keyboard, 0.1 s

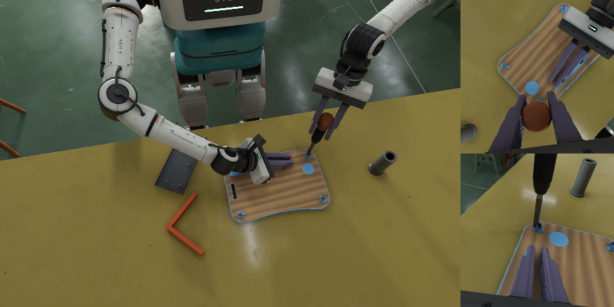R 186 844 385, 77 58 26, 32 0 -95, 9. L 252 698 408, -15 93 -32, -90 1 44, 34. Base. Camera 871, 0 90 44, 100 0 0

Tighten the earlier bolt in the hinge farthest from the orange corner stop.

L> x10
